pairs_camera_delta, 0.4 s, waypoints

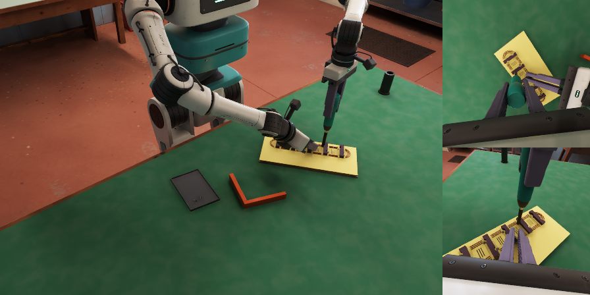R 299 -8 1303, 63 23 75, 56 53 -63, 9. L 346 -117 1249, -2 78 63, -65 46 -60, 35. Base. Camera 854, 1 -78 -63

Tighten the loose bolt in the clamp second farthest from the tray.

R: position x=-1 y=+3 z=+2 rotation rx=-0.1 ry=-0.4 rz=+0.3 grip=+1 | L: position x=+1 y=-6 z=-5 rotation rx=+0.1 ry=+0.1 rz=+0.0 grip=-10
